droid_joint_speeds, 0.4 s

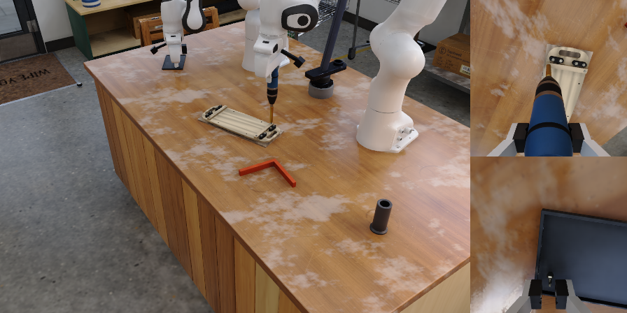R joints -59 19 21 158 -15 5 -177, 376 -547 26, 4 9 -100, -45 -89 -10, 12. L joints 29 -20 17 158 9 42 -21, 326 95 217, 0 1 -100, 87 50 0, 36. Camera 1173 1179 917, -43 -67 -60, -84 55 -2

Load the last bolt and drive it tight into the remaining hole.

[0.05, 0.06, -0.06, -0.01, -0.03, -0.05, 0.01, 0.85, 0.00, 0.00, 0.00, 0.00, 0.00, 0.00, 0.00, 1.00]
